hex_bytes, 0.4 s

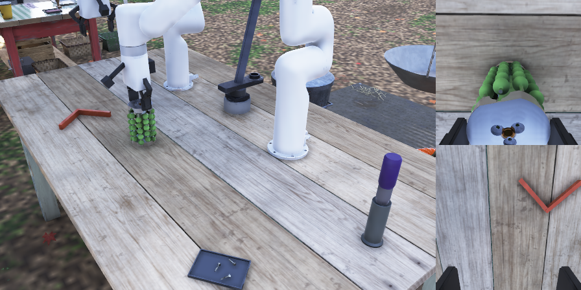R -420 354 1397, 0 100 0, -81 1 -58, 89. L -242 500 1127, 1 100 0, -59 0 80, 76. Camera 644, 0 51 86, 100 0 0

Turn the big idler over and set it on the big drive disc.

7FF7FF8008008008000038028028118008007F24E4
